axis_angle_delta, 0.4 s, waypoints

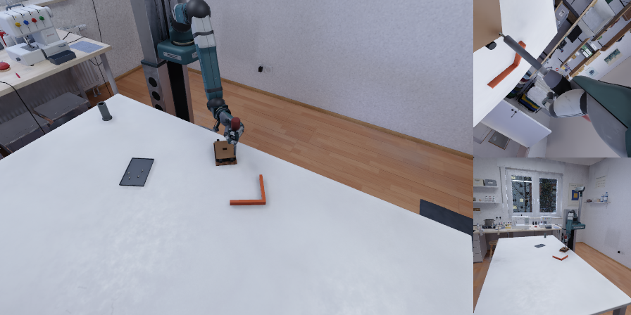R 605 -494 165, 23 -97 -1, 97 23 9, 0, tips 35 65 102, 20 40 65, 5 40 64. Base. Camera 942 -1101 780, -31 63 -71, 89 46 2

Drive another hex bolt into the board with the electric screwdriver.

position: 0.2 -0.1 -0.1; rotation: -0.14 0.05 0.99 1.2; thumb: 0.0 0.1 0.0; index: 0.1 0.9 -0.9; middle: 0.0 0.8 -0.4
base: 0.0 0.0 0.0
